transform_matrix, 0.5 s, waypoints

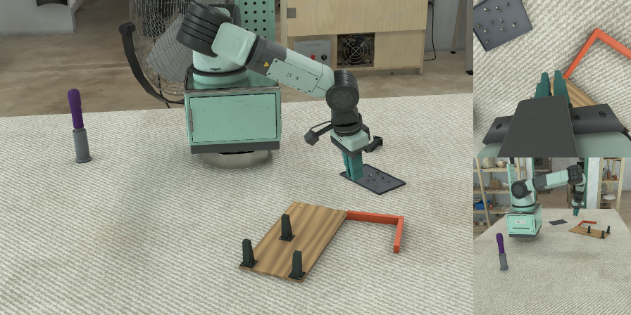R 365 277 108, -15 18 -97, 93 37 -7, 11. Camera 1819 -7 840, -91 0 -42, 3 100 -4
matrix: -0.346 0.926 -0.151 0.365 0.911 0.370 0.181 0.277 0.223 -0.075 -0.972 0.108; gripper: 0.011

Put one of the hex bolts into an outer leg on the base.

matrix: -0.718 0.634 -0.287 0.238 0.602 0.773 0.202 0.344 0.350 -0.028 -0.936 0.099
